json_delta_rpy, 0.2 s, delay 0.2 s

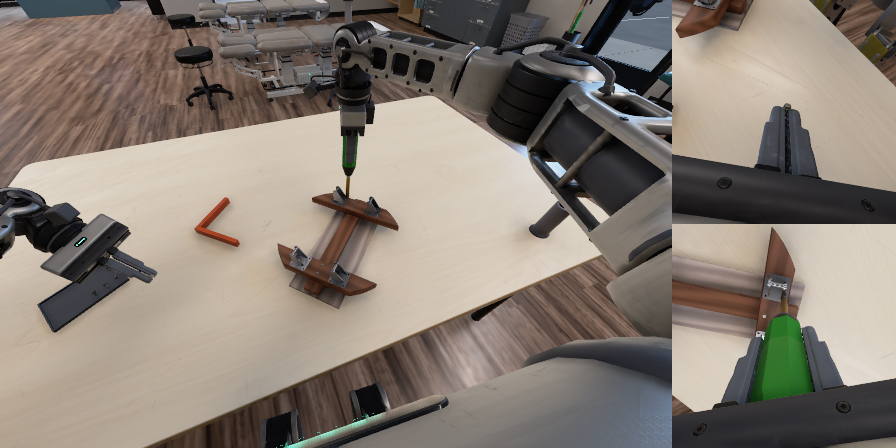R 582 -179 194, 0 0 -100, 97 -25 0, 33. L 415 268 112, -41 -68 -60, -81 57 -10, 2. Base. Head -15 50. Camera 114 -20 520, 62 -17 -77, -26 -97 0

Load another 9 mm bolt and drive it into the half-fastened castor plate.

{"right": {"grip": 0.21}, "left": {"position": {"x": -21.5, "y": -39.0, "z": 9.0}, "rotation": {"roll": -8.6, "pitch": 7.0, "yaw": 1.8}, "grip": 0.00}}
